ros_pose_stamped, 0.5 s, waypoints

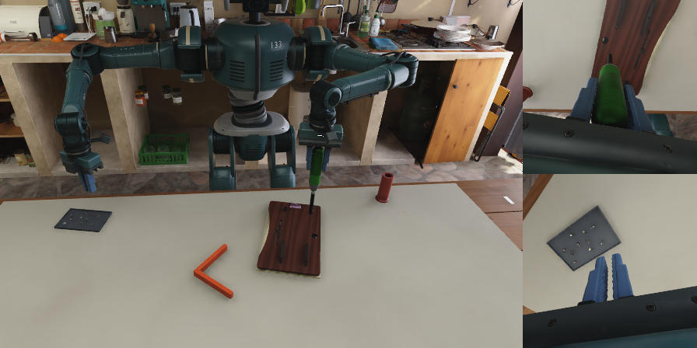R 364 -523 910, 0 0 -100, 52 86 0, 8. L 460 140 1021, 0 0 -100, -22 -98 0, 33. Base. Camera 1277 -111 1543, -83 10 -55, 10 99 2
right_pose: {position: {x: 0.3641, y: -0.5234, z: 0.9105}, orientation: {x: 0.269, y: 0.963, z: 0.001, w: 0.001}}
right_gripper: {position: 0.0082}
left_pose: {position: {x: 0.4599, y: 0.1401, z: 1.0206}, orientation: {x: -0.994, y: 0.109, z: 0.003, w: 0.002}}
left_gripper: {position: 0.0326}
base: {forward: 0.0000, left: 0.0000, turn_left: 0.000}

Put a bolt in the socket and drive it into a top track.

right_pose: {position: {x: 0.3591, y: -0.5854, z: 0.8694}, orientation: {x: 0.125, y: 0.992, z: 0.001, w: 0.001}}
right_gripper: {position: 0.0091}
left_pose: {position: {x: 0.4672, y: 0.1272, z: 1.0186}, orientation: {x: -0.994, y: 0.111, z: -0.001, w: 0.002}}
left_gripper: {position: 0.0001}
base: {forward: 0.0001, left: -0.0005, turn_left: 0.000}
